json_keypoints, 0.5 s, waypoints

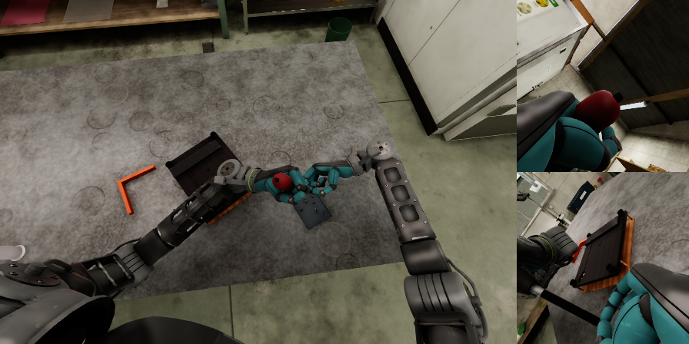R 423 -51 132, -96 17 -21, 24 91 -34, 0, tips 18 41 105, 19 54 107, 7 45 63, -10 43 55. L 338 -28 294, -56 -80 22, -76 39 -51, 0, tips 35 -61 104, 20 -36 71, 6 -35 70, -9 -32 64. Base. Camera 211 22 738, 33 14 -93, 40 -92 0
{"right": {"points": [538.9, -71.0, 157.3, 421.1, -59.7, 134.9, 425.8, -41.5, 128.1], "thumb": [17.6, 41.0, 105.4], "index": [19.2, 53.6, 107.1], "middle": [6.6, 44.8, 62.9], "ring": [-10.1, 42.8, 55.4]}, "left": {"points": [404.9, 68.3, 267.8, 330.6, -24.0, 288.9, 345.9, -31.8, 299.1], "thumb": [35.3, -61.3, 104.0], "index": [19.7, -35.5, 70.6], "middle": [5.6, -34.6, 70.2], "ring": [-9.2, -31.6, 63.7]}, "base": [0.0, 0.0, 0.000]}

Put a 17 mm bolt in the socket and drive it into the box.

{"right": {"points": [540.7, -73.0, 154.7, 423.0, -61.5, 132.2, 427.7, -43.4, 125.4], "thumb": [19.4, 46.0, 102.3], "index": [20.0, 48.8, 104.8], "ring": [-10.1, 42.0, 56.1]}, "left": {"points": [405.5, 68.2, 268.5, 331.0, -24.1, 288.8, 346.2, -32.0, 299.1], "thumb": [34.7, -63.8, 102.7], "index": [21.7, -45.6, 55.8], "middle": [5.6, -42.6, 57.1], "ring": [-9.3, -41.6, 54.7]}, "base": [-0.1, 0.0, 0.000]}
